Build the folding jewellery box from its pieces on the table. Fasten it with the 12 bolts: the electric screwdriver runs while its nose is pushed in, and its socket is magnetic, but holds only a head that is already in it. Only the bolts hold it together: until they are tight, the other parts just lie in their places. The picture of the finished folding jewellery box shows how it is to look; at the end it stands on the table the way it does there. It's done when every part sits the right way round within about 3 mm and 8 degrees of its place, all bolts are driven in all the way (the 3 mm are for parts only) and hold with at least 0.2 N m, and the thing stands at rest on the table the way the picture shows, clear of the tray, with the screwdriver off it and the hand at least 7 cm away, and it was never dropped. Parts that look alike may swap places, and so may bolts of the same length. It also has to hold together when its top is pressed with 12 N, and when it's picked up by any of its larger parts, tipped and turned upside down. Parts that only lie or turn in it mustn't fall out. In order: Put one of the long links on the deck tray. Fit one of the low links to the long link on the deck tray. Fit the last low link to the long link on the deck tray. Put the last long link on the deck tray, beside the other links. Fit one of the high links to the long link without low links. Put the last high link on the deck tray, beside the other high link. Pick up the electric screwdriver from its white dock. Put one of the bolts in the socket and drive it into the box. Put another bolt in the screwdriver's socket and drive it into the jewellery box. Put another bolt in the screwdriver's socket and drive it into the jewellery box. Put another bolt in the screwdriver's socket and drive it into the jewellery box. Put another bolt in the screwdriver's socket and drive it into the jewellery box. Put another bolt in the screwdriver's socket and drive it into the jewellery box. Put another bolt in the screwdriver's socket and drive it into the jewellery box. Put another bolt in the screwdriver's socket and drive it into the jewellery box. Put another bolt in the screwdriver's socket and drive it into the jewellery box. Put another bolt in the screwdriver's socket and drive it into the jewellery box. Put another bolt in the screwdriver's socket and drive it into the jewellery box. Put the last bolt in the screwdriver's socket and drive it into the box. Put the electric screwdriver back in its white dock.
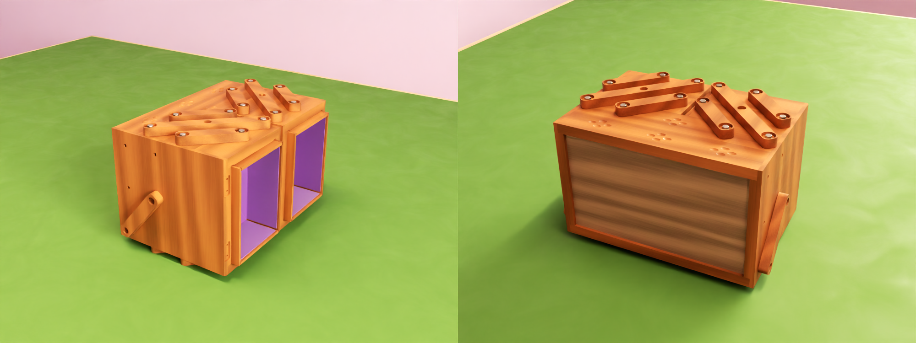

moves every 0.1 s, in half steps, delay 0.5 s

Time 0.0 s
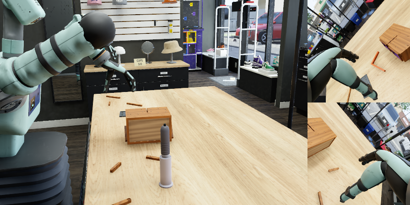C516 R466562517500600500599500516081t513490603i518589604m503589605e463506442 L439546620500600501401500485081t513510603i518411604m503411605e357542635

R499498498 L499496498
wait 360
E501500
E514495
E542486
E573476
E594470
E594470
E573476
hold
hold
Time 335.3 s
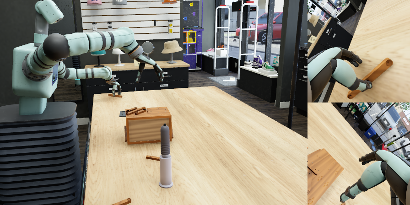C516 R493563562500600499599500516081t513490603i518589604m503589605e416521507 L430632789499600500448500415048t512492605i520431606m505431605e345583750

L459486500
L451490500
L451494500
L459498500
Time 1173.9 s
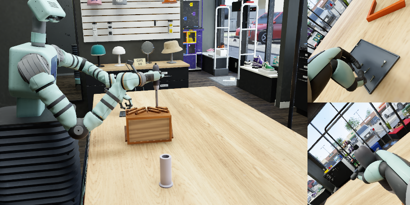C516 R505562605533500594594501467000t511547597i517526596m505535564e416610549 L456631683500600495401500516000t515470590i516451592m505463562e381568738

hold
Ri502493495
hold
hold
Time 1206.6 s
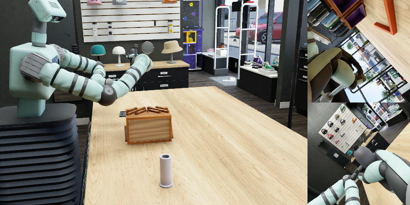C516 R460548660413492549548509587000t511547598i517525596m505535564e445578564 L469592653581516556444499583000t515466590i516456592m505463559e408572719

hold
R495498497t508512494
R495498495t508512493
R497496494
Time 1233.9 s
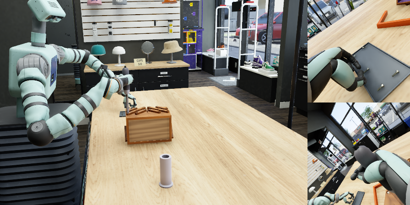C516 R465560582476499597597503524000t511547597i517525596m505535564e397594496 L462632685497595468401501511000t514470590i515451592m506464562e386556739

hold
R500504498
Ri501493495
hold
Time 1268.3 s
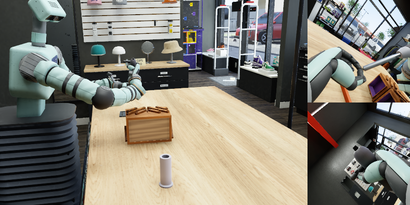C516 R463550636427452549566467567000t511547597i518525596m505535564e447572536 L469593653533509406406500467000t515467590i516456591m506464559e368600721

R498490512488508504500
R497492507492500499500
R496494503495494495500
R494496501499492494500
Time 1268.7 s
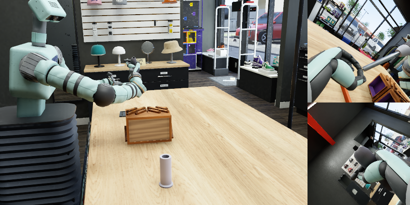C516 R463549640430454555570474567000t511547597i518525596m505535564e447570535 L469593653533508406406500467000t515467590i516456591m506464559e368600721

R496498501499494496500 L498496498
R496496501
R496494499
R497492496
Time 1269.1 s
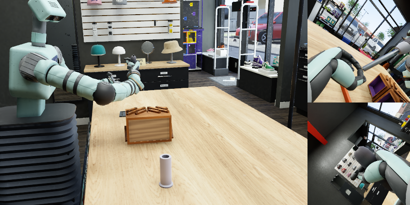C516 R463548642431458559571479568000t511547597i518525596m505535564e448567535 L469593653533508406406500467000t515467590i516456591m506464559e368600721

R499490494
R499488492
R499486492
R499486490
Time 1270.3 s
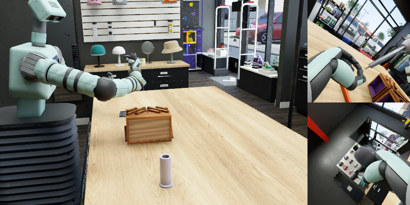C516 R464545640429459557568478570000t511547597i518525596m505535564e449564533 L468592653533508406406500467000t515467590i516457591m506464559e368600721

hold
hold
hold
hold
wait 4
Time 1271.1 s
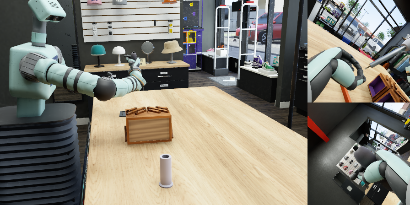C516 R464545640429459557568478570000t511547597i518525596m505535564e449564533 L469592653533508406406500467000t515467590i516457591m506464559e368600721

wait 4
Rt507511495
hold
hold
hold
Rt508512494
hold
hold
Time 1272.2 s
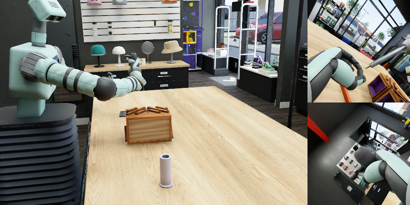C516 R464545640429459557568478570000t511547598i518525596m505535564e449564533 L469592653533508406406500467000t515467590i516457591m506464559e368600721

Ri501493495
hold
hold
hold
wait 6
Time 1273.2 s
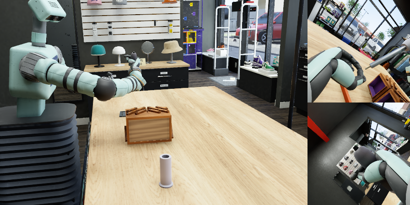C516 R464545640429459557568478570000t511547598i517525596m505535564e449564533 L469592653533508406406500467000t515467590i516457591m506464559e368600721

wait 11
Rt508512493
hold
hold
Rt507511495
hold
hold
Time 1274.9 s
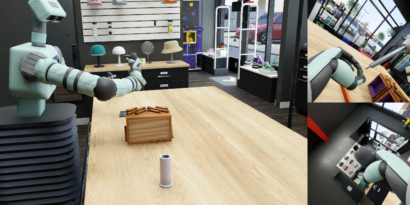C516 R464545640429459557568478570000t511547597i517525596m505535564e449564533 L469592653533508406406500467000t515467590i516457591m506464559e368600721

Rt507512494
hold
hold
Rt508512493
hold
hold
hold
Rt507510495
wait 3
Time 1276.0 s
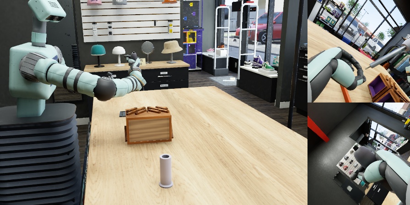C516 R464545640429459557568478570000t511547597i517525596m505535564e449564533 L469592653533508406406500467000t515467590i516457591m506464559e368600721

hold
hold
hold
hold
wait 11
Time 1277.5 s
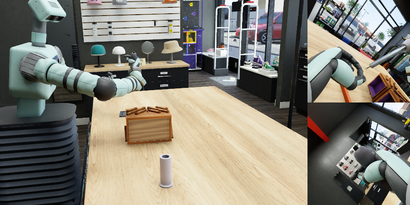C516 R464545640429459557568478570000t511547597i517525596m505535564e449564533 L469592653533508406406500467000t515467590i516457591m506464559e368600721

hold
hold
hold
hold
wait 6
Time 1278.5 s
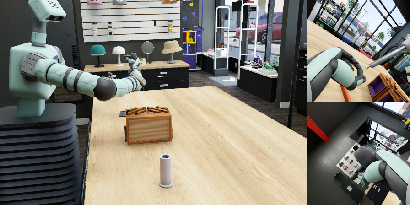C516 R464545640429459557568478570000t511547597i517525596m505535564e449564533 L469592653533508406406500467000t515467590i516457591m506464559e368600721

hold
Ri502492494
hold
hold
hold
Ri501493495
hold
hold
hold
Ri502492494
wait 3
Rt506511495i501493495
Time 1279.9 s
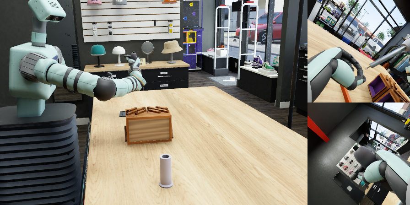C516 R464545640429459557568478570000t511547597i517525596m505535564e449564533 L469592653533508406406500467000t515467590i516457591m506464559e368600721

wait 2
Rt507512494
R499494494i502492494 L496498503502502500500t501495498i501504498
R506488487498504500500 L491502509508504501500t501489494i502510494m500500499
R515486478494512503500 L482506517519506503500
R526492468489522508500i502493495 L473510524527508504500t501494497i501505497m499500501
R534496459487528508500 L470514531533510503500t500501499i499498499m499500504
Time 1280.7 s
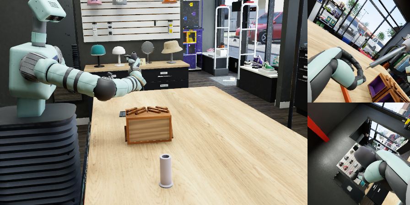C516 R464545640429459557568478570000t511547598i517525596m505535564e449564533 L469592653533508406406500467000t515467590i516457591m506464559e368600721

R538500454485530508500t507512493 L470514531535512503500t500503500i499495500
R539500452485530508500 L474518528535514505500t500504501i499495501
R539500452487532506500 L478524526535514505500
R542500453487532506500t507511495 L478528526535512505500i500498501
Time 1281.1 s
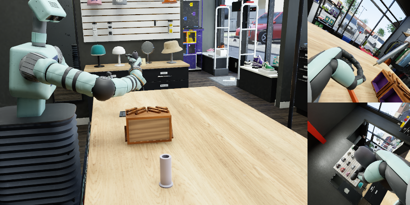C516 R468543636436459565575484564000t511547598i518525596m505535564e447563527 L465595657529521407404503471000t515466590i516457591m506464558e367591729

R544500453485532506500 L477532522537512505500
R543500451487532506500 L480536517537512505500
R543502451486532504500t507512494 L484540515535512505500e523462507
R543504451486534504500 L484542515535512505500
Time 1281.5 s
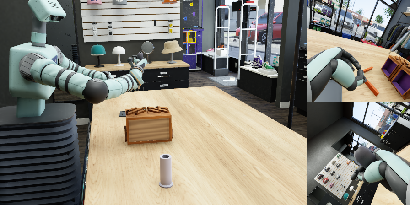C516 R477544627453463580587494548000t511547597i518525596m505535564e444562518 L460600663521543412402506480000t515468590i516453592m505464562e368577737

R543504451486534504500t507512493 L486544512537512505500
R541502449486534502500e477548506 L487546508537512505500
R541502449488534502500 L487548508535512505500
R543504449488534502500t507511495 L489548506533512505500
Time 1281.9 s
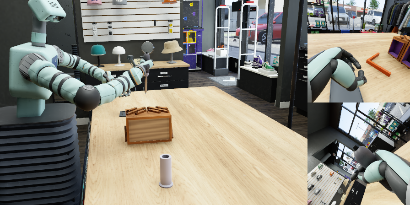C516 R488546617476471593597502525000t511547598i518525596m505535564e437567510 L456609668512566425401507490000t515469591i516452592m505464562e370565741

R543504449488534500500 L491544505531510503500
R543504449488536500500 L491536505525508502500
R543506449488536500500t507512493 L493524505518506501500
R539506452488532500500 L494512503510504502500
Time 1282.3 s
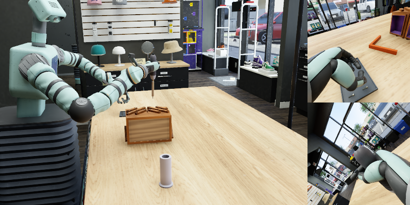C516 R500548605504482598600506497000t511548597i518525596m505535564e430579510 L452622672502585448400504503000t515470591i516452592m505464562e374562741

R534506457490528499500 L496502501504502501500
R526508468494522499500t507511495 L498498500
R514514484496514499500t507510495e496514511
R503514495
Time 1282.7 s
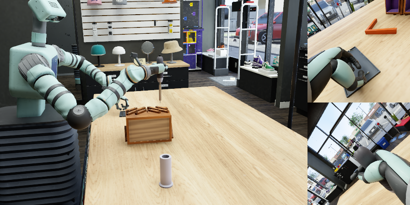C516 R511550593530492595595505470000t511547598i518525596m505535564e428586513 L451631673498594465400501510000t515470591i516452592m505464562e377565740

R498506500t507511494
hold
hold
hold
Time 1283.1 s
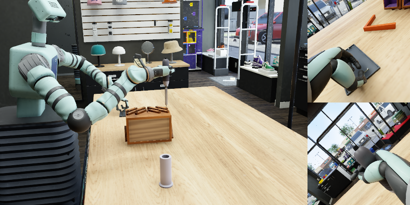C516 R518554586545497589589502455000t511547597i518525596m505535564e427589515 L451632674497594467401500511000t515470591i516452592m505464562e378565739

hold
hold
hold
hold
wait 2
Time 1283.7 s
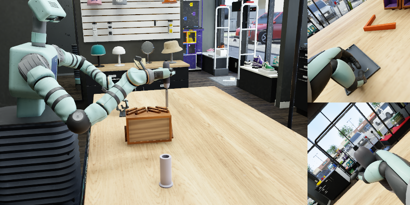C516 R518555586545497589589502455000t511547597i518525596m505535564e426590515 L451632674497594467401500511000t515470591i516452592m505464562e378565739

hold
hold
hold
hold
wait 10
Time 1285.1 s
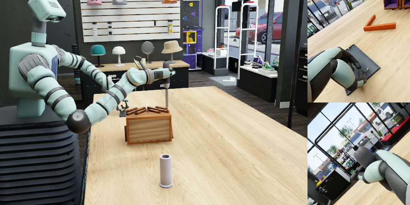C516 R518555586545497589589502455000t511547597i518525596m505535564e426590515 L451632674497594467401500511000t515470591i516452592m505464562e378565739

hold
hold
hold
hold
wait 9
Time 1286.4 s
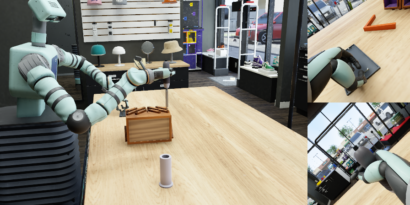C516 R518555586545497589589502455000t511547597i518525596m505535564e426590515 L451632674497594467401500511000t515470591i516452592m505464562e378565739

hold
hold
hold
hold
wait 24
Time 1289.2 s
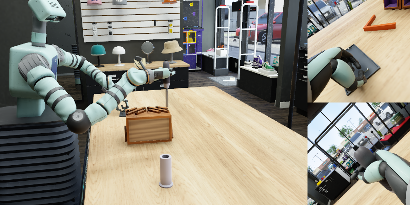C516 R518555586545497589589502455000t511547597i518525596m505535564e426590515 L451632674497594467401500511000t515470591i516452592m505464562e378565739

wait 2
R498496498
R500498498
R502500498498500502500
R502502498
R500502498
R498502498i502492494
hold
R498500500
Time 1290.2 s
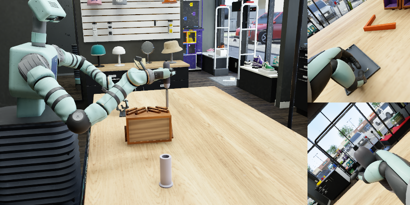C516 R519555585545497589589503455000t511547597i518525596m505535564e426590515 L451632674497594467401500511000t515470591i516452592m505464562e378565739

R498502500
hold
hold
hold
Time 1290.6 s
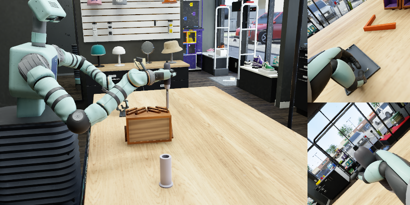C516 R519557585545497589589503455000t511547597i518525596m505535564e426590515 L451632674497594467401500511000t515470591i516452592m505464562e378565739

hold
hold
hold
Ri501493495
hold
hold
Ri502492494
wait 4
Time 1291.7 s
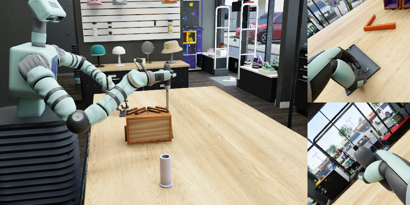C516 R519557585545497589589503455000t511547597i518525596m505535564e426591515 L451632674497594467401500511000t515470591i516452592m505464562e378565739

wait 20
Ri502493495
hold
R496498501
R496502501
R498504498
R498504498
R498504500
R498504500
R498506498
hold
R500504498
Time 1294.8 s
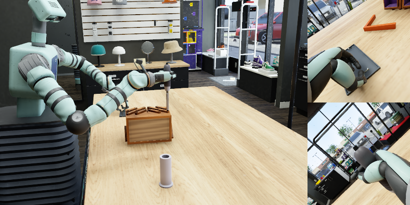C516 R519559585545497589589503455000t511547597i518525596m505535564e425591516 L451632674497594467401500511000t515470591i516452592m505464562e378565739

hold
hold
R498504498
hold
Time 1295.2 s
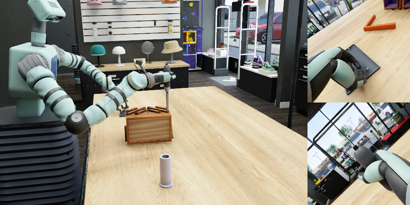C516 R519560585545498589589503455000t511547597i518525596m505535564e425592516 L450632674497594467401500511000t515470591i516452592m505464562e378565739

hold
hold
R500504498
hold
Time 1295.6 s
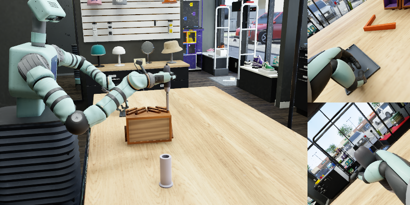C516 R519560586545498589589503455000t511547597i518525596m505535564e425592516 L450632674497594467401500511000t515470591i516452592m505464562e378565739

hold
hold
hold
R500504498
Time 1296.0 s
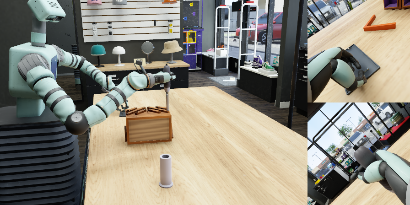C516 R519560586545498589589502455000t511547597i518525596m505535564e425592516 L450632674497594467401500511000t515470591i516452592m505464562e378565739

hold
hold
hold
R500504498
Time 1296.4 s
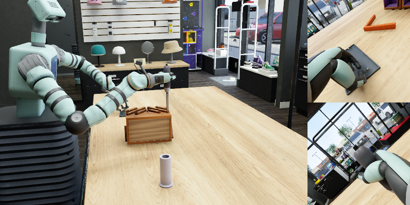C516 R519560586545499589589502455000t511547597i518525596m505535564e425592516 L450632674497594467401500511000t515470591i516452592m505464562e378565739

hold
hold
R497504496
hold
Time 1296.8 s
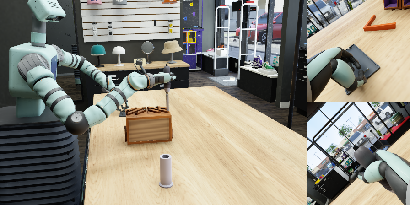C516 R519560586545499589589502455000t511547597i518525596m505535564e425592516 L450632674497594467401500511000t515470591i516452592m505464562e378565739

R500504498
hold
hold
hold
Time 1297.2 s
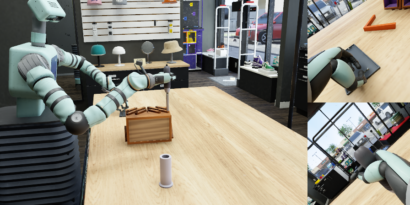C516 R519561586545499589589502455000t511547597i518525596m505535564e425592516 L450632674497594467401500511000t515470591i516452592m505464562e378565739

hold
R498504498
hold
R500504498
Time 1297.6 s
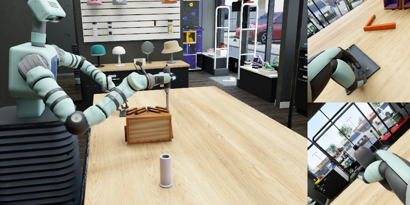C516 R519561586545499589589502455000t511547597i518525596m505535564e425592516 L450632674497594467401500511000t515470591i516452592m505464562e378565739

hold
R500504498
hold
hold
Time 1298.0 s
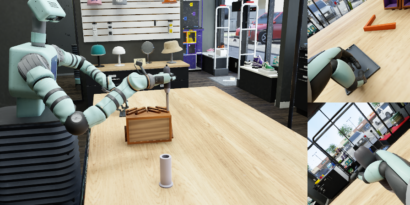C516 R518561586545499589589502455000t511547597i518525596m505535564e425592516 L450632674497594467401500511000t515470591i516452592m505464562e378565739

R497504496
hold
R500504498
hold
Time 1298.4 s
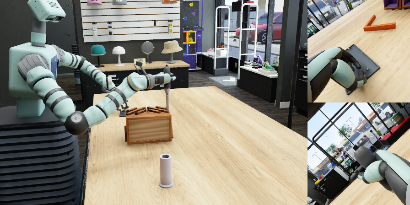C516 R519561586545499589589502455000t511547597i518525596m505535564e425592516 L450632674497594467401500511000t515470591i516452592m505464562e378565739

R500506498
hold
R500504498
hold
